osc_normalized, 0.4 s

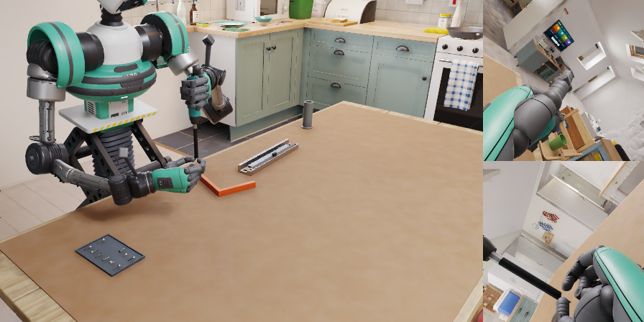R 504 -69 160, -6 98 17, 100 6 4, 2, tips 17 35 106, 18 60 108, 7 44 70, -10 40 62, -21 39 56. L 488 -134 371, -16 -99 2, -99 16 1, 0, tips 65 -95 79, 22 -50 85, 5 -47 84, -11 -44 82, -30 -56 81. Base. Camera 1334 -843 658, -60 69 -41, 75 66 1

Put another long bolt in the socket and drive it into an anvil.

[0.002, -0.043, -0.022, 0.000, 0.000, 0.000, 0.97, 0.000, 0.000, 0.000, 0.000, 0.000, 0.000, 0.000, -0.001, 0.016, 0.000, -0.001, 0.017, -0.002, -0.001, 0.017, 0.000, 0.000, 0.000, 0.000, 0.000, 0.000, 1.00, 0.000, 0.000, 0.000, 0.000, 0.000, 0.000, 0.000, 0.000, 0.000, 0.000, 0.000, 0.000, 0.000, 0.000, 0.000, 0.000, 0.000, 0.000]
